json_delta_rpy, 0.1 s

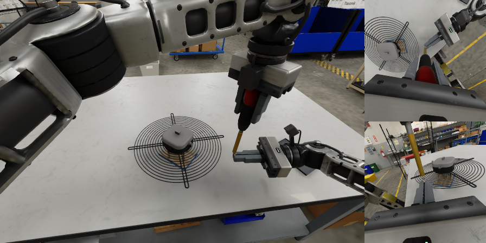R 416 -163 875, 5 99 -11, 100 -5 0, 2. L 416 -149 1038, 1 0 -100, -80 -60 0, 35. Base. Head 0 40. Camera 125 0 1255, 77 0 -64, 0 -100 0

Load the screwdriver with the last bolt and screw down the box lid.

{"right": {"position": {"x": 0.3, "y": 0.3, "z": 1.7}, "grip": 0.00}, "left": {"grip": 0.22}}
